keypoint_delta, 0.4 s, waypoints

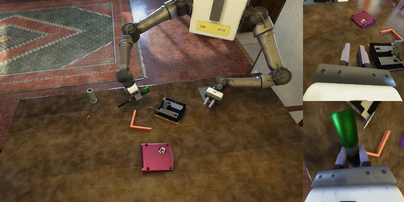R -98 972 840, 41 91 -12, 30 -25 -92, 29. L 322 964 753, -57 29 -77, -81 0 59, 22. Base. Camera 1095, -1 77 63, 100 1 0

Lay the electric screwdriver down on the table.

R479539504425511515438530543 L500500500499501500499501500 B500500500
